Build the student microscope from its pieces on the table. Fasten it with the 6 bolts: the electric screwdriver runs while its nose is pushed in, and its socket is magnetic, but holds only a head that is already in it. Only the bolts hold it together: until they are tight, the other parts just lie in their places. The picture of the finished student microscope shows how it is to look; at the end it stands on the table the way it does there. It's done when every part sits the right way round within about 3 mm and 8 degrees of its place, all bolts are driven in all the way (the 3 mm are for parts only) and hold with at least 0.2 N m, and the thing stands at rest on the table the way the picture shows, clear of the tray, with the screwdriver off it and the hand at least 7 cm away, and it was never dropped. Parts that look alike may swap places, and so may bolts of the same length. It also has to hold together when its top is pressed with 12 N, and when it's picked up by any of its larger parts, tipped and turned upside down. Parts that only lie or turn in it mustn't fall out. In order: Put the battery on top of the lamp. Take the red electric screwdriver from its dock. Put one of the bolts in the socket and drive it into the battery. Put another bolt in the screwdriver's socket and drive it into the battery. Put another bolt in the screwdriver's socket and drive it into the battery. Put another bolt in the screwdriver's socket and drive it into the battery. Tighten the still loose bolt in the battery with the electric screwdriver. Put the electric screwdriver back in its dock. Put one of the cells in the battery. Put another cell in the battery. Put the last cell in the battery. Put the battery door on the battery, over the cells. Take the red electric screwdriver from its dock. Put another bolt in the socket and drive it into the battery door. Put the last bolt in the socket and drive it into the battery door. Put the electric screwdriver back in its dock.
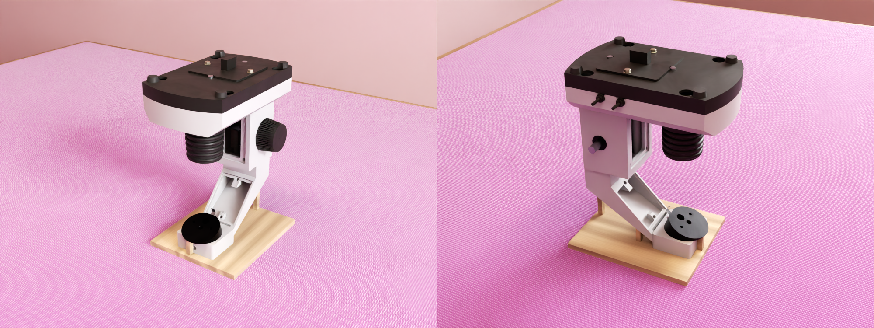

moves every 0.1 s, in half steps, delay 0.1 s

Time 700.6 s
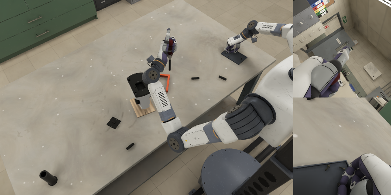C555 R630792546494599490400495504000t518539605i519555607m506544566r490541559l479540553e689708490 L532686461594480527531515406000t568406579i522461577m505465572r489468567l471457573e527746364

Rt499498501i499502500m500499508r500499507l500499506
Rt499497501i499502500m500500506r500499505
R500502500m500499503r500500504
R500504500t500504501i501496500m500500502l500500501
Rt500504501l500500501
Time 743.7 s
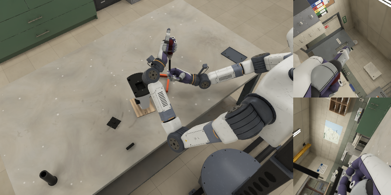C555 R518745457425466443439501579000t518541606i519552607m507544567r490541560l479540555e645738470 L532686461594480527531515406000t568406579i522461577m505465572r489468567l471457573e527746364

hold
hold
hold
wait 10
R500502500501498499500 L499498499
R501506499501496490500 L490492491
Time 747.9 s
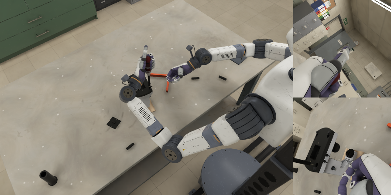C555 R520743444450525417432547556000t518541606i519552607m507544567r490541560l479540555e643723482 L506690439594481528531515406000t568406579i522461577m505465572r489468566l471457573e520743351

hold
hold
hold
hold
hold
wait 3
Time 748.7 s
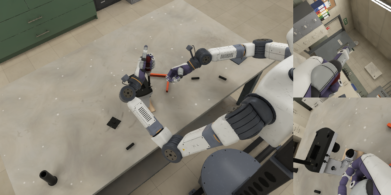C555 R520743444450525417432547556000t518541606i519552607m507544567r490541560l479540555e643723482 L506690439594481528531515406000t568406579i522461577m505465572r489468566l471457573e520743351

hold
hold
hold
hold
hold
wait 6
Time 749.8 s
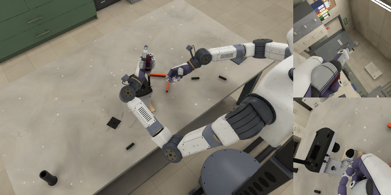C555 R520743444450525417432547556000t518541606i519552607m507544567r490541560l479540555e643723482 L506690439594481528531515406000t568406579i522461577m505465572r489468566l471457573e520743351

hold
hold
hold
hold
hold
Lm500498494
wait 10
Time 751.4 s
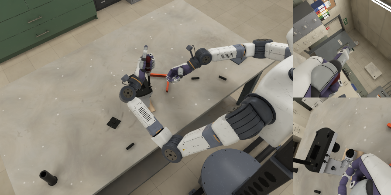C555 R520743444450525417432547556000t518541606i519552607m507544567r490541560l479540555e643723482 L506690439594481528531515406000t568406579i522461577m505465571r489468566l471457573e520743351

hold
hold
hold
hold
hold
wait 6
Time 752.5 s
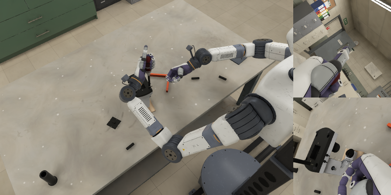C555 R520743444450525417432547556000t518541606i519552607m507544567r490541560l479540555e643723482 L506690439594481528531515406000t568406579i522461577m505465571r489468566l471457573e520743351

hold
hold
hold
hold
hold
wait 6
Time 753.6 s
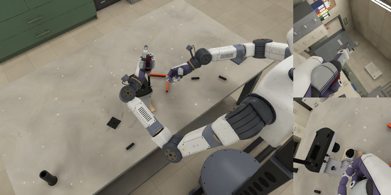C555 R520743444450525417432547556000t518541606i519552607m507544567r490541560l479540555e643723482 L506690439594481528531515406000t568406579i522461577m505465571r489468566l471457573e520743351

hold
hold
hold
hold
hold
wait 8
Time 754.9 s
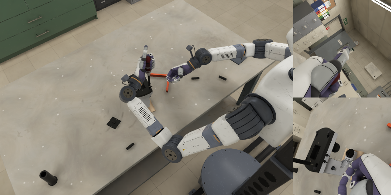C555 R520743444450525417432547556000t518541606i519552607m507544567r490541560l479540555e643723482 L506690439594481528531515406000t568406579i522461577m505465571r489468566l471457573e520743351

hold
hold
hold
hold
hold
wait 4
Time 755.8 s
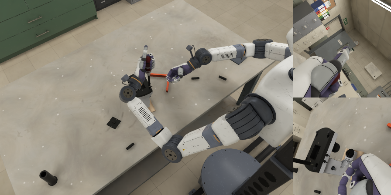C555 R520743444450525417432547556000t518541606i519552607m507544567r490541560l479540555e643723482 L506690439594481528531515406000t568406579i522461577m505465571r489468566l471457573e520743351

hold
hold
hold
hold
hold
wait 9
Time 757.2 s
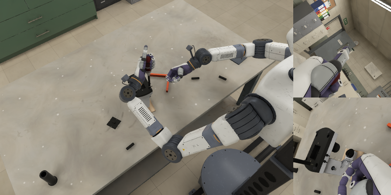C555 R520743444450525417432547556000t518541606i519552607m507544567r490541560l479540555e643723482 L506690439594481528531515406000t568406579i522461577m505465571r489468566l471457573e520743351

hold
hold
hold
hold
hold
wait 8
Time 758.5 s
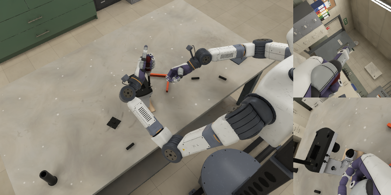C555 R520743444450525417432547556000t518541606i519552607m507544567r490541560l479540555e643723482 L506690439594481528531515406000t568406579i522461577m505465571r489468566l471457573e520743351

hold
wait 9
L500502500
L500508500
L499514501
L500516503
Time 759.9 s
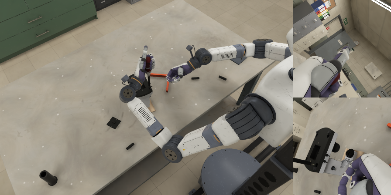C555 R520743444450525417432547556000t518541606i519552607m507544567r490541560l479540555e643723482 L506692439594481528531515406000t568406579i522461577m505465571r489468566l471457573e520743351

L500516503
L501516501
L500512500
L500508500
hold
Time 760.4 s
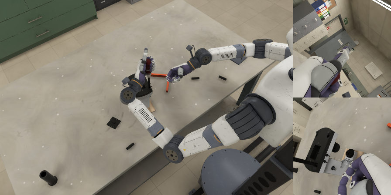C555 R520743444450525417432547556000t518541606i519552607m507544567r490541560l479540555e643723482 L506695439594481528531515406000t568406579i522461577m505465571r489468566l471457573e521744351

L500502500
hold
L500502500
hold
hold
L500500500
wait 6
Le509506517
hold
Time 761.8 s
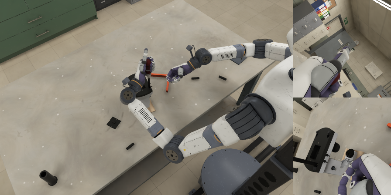C555 R520743444450525417432547556000t518541606i519552607m507544567r490541560l479540555e643723482 L506695439594481528531515406000t568406579i522461577m505465571r489468566l471457573e522744352

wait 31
L500498500
L500496500
hold
L500498497
L501500496
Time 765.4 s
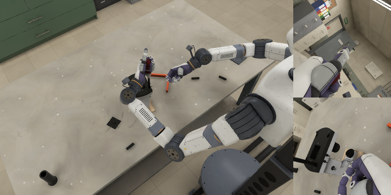C555 R520743444450525417432548556000t518541606i519552607m507544567r490541560l479540555e643723482 L505695440594481528531515406000t568406579i522461577m505465571r489468566l471457573e523745353

L503502494
hold
L503502500
L503502503
L503500503
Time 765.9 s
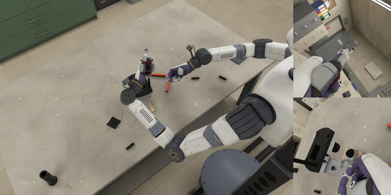C555 R520743444450525417432547556000t518541606i519552607m507544567r490541560l479540555e643723482 L506695439594481528531516406000t568406579i522461576m505465571r489468566l471457573e523745353

L500500503
hold
L499500501
L499498499
hold
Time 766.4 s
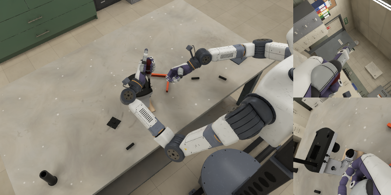C555 R520743444450525417432547556000t518541606i519552607m507544567r490541560l479540555e643723482 L506696439594481528531515406000t568406579i522461576m505465571r489468566l471457573e523745353

L500500497
hold
L503502497
hold
L503500500
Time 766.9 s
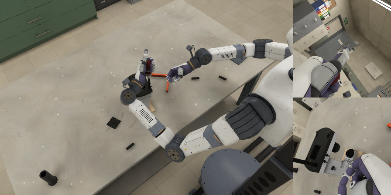C555 R520743444450525417432548556000t518541606i519552607m507544567r490541560l479540555e643723482 L506696439594481528531515406000t568406579i522461576m505465571r489468566l471457573e523745353

L503500503
L502500504499500501500
L500500503r500498495
L499500501
L499502499
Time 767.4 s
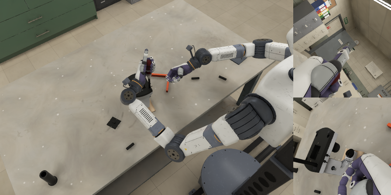C555 R520743444450525417432547556000t518541606i519552607m507544567r490541560l479540555e643723482 L506696439594482528531515406000t568406579i522461576m505465571r489469566l471457573e523745353

hold
L500500497
L501500499
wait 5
Le508504515
hold
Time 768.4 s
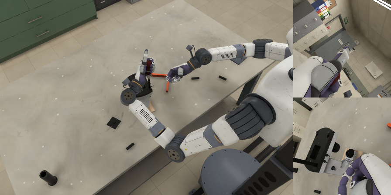C555 R520743444450525417432547556000t518541606i519552607m507544567r490541560l479540555e643723482 L506697439594481528531515406000t568406579i522461576m505465571r489469566l471457573e524746354

hold
hold
hold
hold
hold
hold
